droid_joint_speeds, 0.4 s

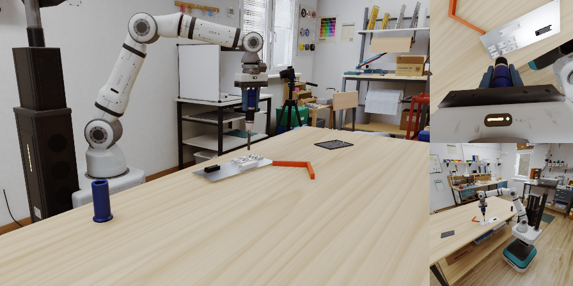R joints 52 20 83 0 77 66, 396 -424 968, 0 1 -100, -89 46 1, 33. Torso joints 306. Base. Camera -601 -1089 1147, 74 62 -25, 64 -77 0

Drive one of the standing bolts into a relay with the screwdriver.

[-0.08, 0.10, -0.09, 0.00, 0.00, 0.08, 1.00, 0.000, 0.000, 0.000, 0.000]
